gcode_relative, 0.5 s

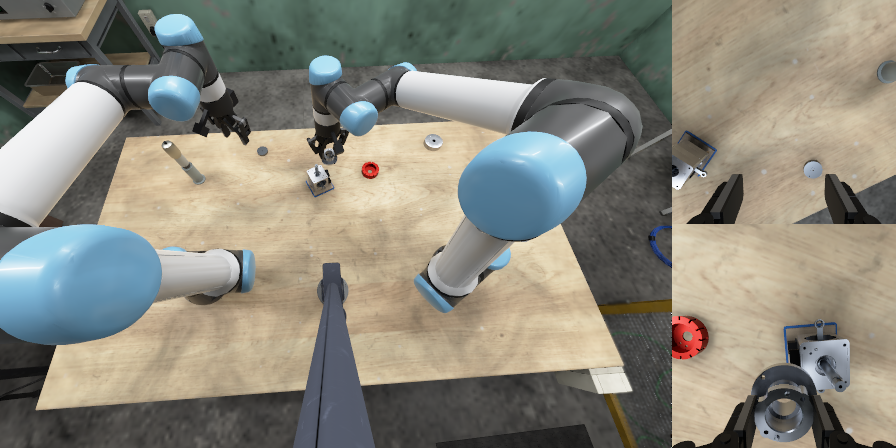R 438 -14 173, 0 -1 -100, -33 94 0, 41. L 444 266 262, 1 -1 -100, 50 87 -1, 62. Camera -103 -4 839, 38 -2 -92, -6 -100 0

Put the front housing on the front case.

T1 G91 G1 X-17.5 Y40.9 Z4.8 A-0.2 B0.3 C4.2 S31.5
T2 G91 G1 X12.5 Y106.9 Z0.6 A0.0 B0.3 C13.2 S59.5
